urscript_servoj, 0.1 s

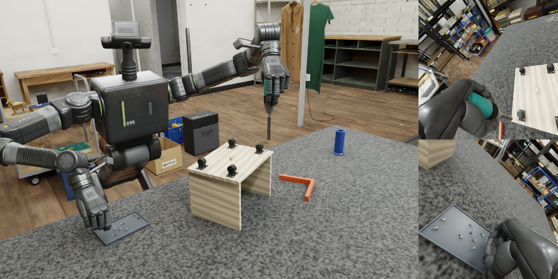R joints 72 75 -75 121 -129 56 -132, 477 -307 20, 0 0 -100, 99 12 0, 0, tips 19 42 106, 19 52 107, 6 45 64, -10 43 57, -22 41 52. L joints 125 40 -88 68 102 -77 1, 622 230 345, -1 -1 -100, -87 50 0, 29, tips 14 -20 124, 24 -64 125, 7 -65 125, -10 -43 56, -22 -42 51. Torso joints 185. Base. Camera 1336 -491 600, -77 52 -35, 57 82 -4
servoj([1.2543, 1.3091, -1.3107, 2.1094, -2.2482, 0.9846, -2.2962]) # right
rq_move(255) # right
set_thumb([0.019, 0.042, 0.106]) # right
set_index([0.019, 0.052, 0.107]) # right
set_middle([0.006, 0.045, 0.064]) # right
set_ring([-0.010, 0.043, 0.057]) # right
set_little([-0.022, 0.041, 0.052]) # right
servoj([2.1800, 0.7030, -1.5405, 1.1854, 1.7775, -1.3461, 0.0099]) # left
rq_move(178) # left
set_thumb([0.014, -0.020, 0.124]) # left
set_index([0.024, -0.064, 0.125]) # left
set_middle([0.007, -0.065, 0.125]) # left
set_ring([-0.010, -0.043, 0.056]) # left
set_little([-0.022, -0.042, 0.051]) # left
set_torso([0.185])
set_base([0.000, 0.000, 0.0000])

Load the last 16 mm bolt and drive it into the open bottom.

servoj([1.2747, 1.1736, -1.2979, 2.1033, -2.2998, 1.1032, -2.2073]) # right
set_thumb([0.019, 0.049, 0.100]) # right
set_index([0.021, 0.045, 0.102]) # right
set_middle([0.006, 0.043, 0.068]) # right
set_ring([-0.010, 0.041, 0.061]) # right
set_little([-0.021, 0.040, 0.055]) # right
servoj([2.1809, 0.7012, -1.5409, 1.1818, 1.7775, -1.3477, 0.0095]) # left
rq_move(218) # left
set_thumb([0.017, -0.048, 0.117]) # left
set_index([0.022, -0.050, 0.121]) # left
set_middle([0.006, -0.052, 0.120]) # left
set_little([-0.022, -0.041, 0.051]) # left
set_base([0.000, 0.000, 0.0005])
